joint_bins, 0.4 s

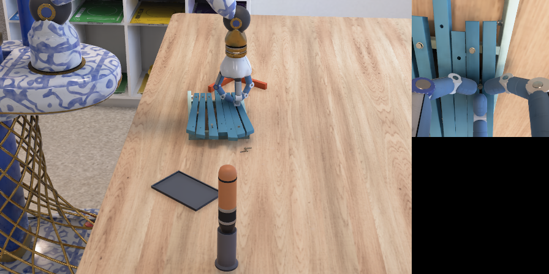R joints -4 48 -3 94 4 38 17, 563 21 39, 0 1 -100, 95 -31 0, 12, tips 0 -14 133, 12 7 133, -12 7 133. Torso joints 521. Base. Camera 615 -1759 903, -7 87 -48, 100 8 0

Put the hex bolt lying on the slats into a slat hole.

128 129 128 128 128 127 128 22 128 128 128 128 128 128 128 128 128 128 128 128 128
